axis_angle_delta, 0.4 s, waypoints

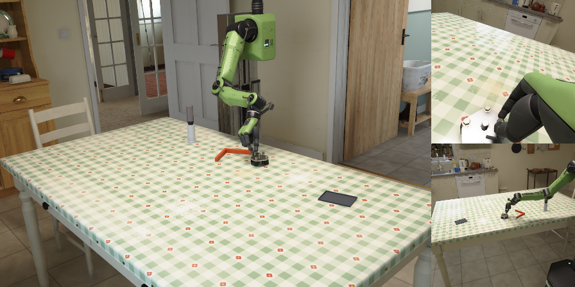R 514 -533 61, 33 0 -94, 1 -100 0, 0, tips 15 36 124, 16 58 125, 7 44 67, -10 41 60. Base. Camera 1740 -1804 686, -72 62 -32, 66 75 -5

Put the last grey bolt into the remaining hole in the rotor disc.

position: 0.0 -0.1 -0.4; gripper: 0.0; thumb: 0.1 0.4 -0.1; index: 0.0 -0.3 -0.1; middle: 0.0 0.0 0.0; ring: 0.0 0.0 0.0
base: 0.0 0.0 0.0
